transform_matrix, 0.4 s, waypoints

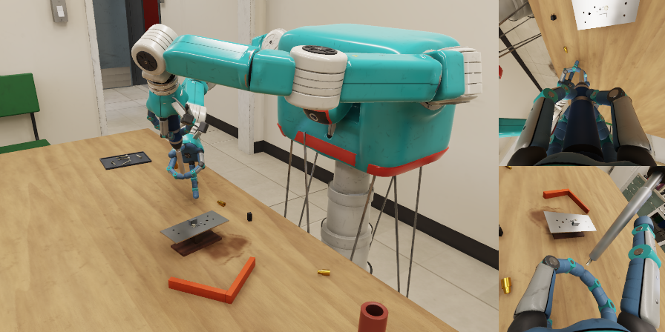R 430 -157 857, 49 71 -50, 74 -64 -20, 0, tips 0 -5 110, 88 0 115, 0 5 110, -88 0 115. L 482 -84 1013, -29 -41 -87, 62 61 -49, 23, tips 0 17 122, 18 0 122, 0 -19 122, -19 0 122. Base. Camera 860 783 1315, -51 -77 -38, -83 55 1
right matrix: 0.463 0.739 0.490 0.430 0.272 -0.644 0.715 -0.157 0.844 -0.198 -0.499 0.857; gripper: 0.000; thumb: 0.000 -0.005 0.110; index: 0.088 0.000 0.115; middle: 0.000 0.005 0.110; ring: -0.088 0.000 0.115
left matrix: -0.729 0.622 -0.286 0.482 0.680 0.609 -0.407 -0.084 -0.079 -0.492 -0.867 1.013; gripper: 0.023; thumb: 0.000 0.017 0.122; index: 0.018 0.000 0.122; middle: 0.000 -0.019 0.122; ring: -0.019 0.000 0.122
base: 0.000 0.000 0.000

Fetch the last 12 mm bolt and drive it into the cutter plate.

right matrix: 0.463 0.739 0.490 0.429 0.272 -0.644 0.715 -0.157 0.844 -0.198 -0.499 0.857; thumb: 0.000 0.010 0.097; index: 0.086 0.000 0.116; middle: 0.000 -0.015 0.090; ring: -0.085 0.000 0.117
left matrix: -0.693 0.669 -0.268 0.481 0.715 0.588 -0.380 -0.079 -0.096 -0.455 -0.885 1.014; gripper: 0.008; thumb: 0.000 -0.011 0.101; index: -0.019 0.006 0.091; middle: -0.002 0.016 0.093; ring: 0.021 0.006 0.087
base: 0.000 0.000 0.001
